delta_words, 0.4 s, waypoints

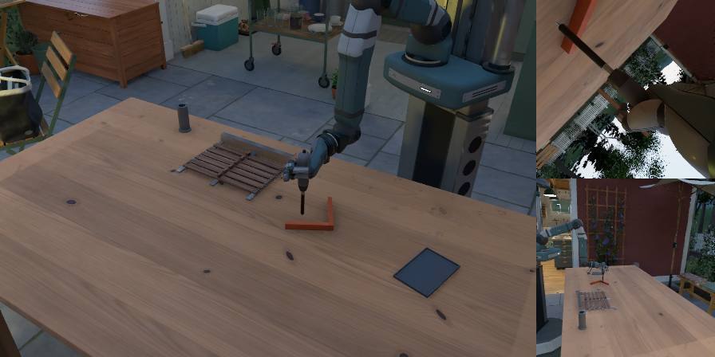R 20 702 1095, -99 6 -12, 12 9 -99, 0, tips 35 64 103, 20 38 67, 5 36 68. Base. Camera 880, -1 55 83, 100 1 0

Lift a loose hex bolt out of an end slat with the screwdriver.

R right 0 tipaway 0t500502499i500507491m500507488 B500500500
